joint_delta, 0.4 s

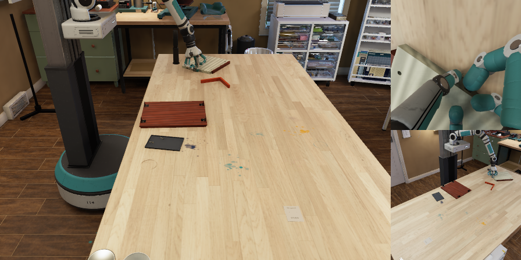R joints -27 67 82 -36 25 -66, 646 224 775, 26 -15 -95, -52 81 -27, 20, tips 0 0 147, 26 -9 109, 16 22 108, -16 22 108, -26 -9 109. Torso joints 775. Base. Camera 674 -1745 1505, -2 86 -52, 100 2 0

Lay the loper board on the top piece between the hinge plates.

R488483529496503554504t500506496i500500500m500500500r500500500l500500500
